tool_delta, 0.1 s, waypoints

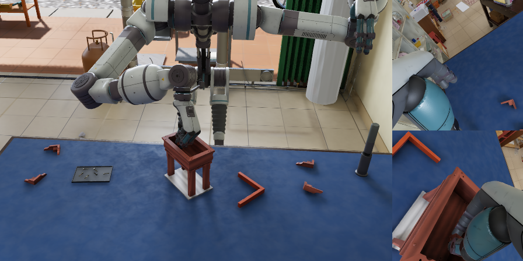R -57 864 1225, -38 92 9, 47 27 -84, 0, tips 23 46 153, 25 69 154, 9 56 78. L 550 504 1326, 1 100 1, 7 -1 100, 119, tips 21 14 152, 30 -130 154, 6 -130 154. Base. Camera 1803, 0 55 83, 100 0 0

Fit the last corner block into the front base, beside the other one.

R502501509499501500500t501508498i501493498m500500500 L500501500500500500500 B500500500
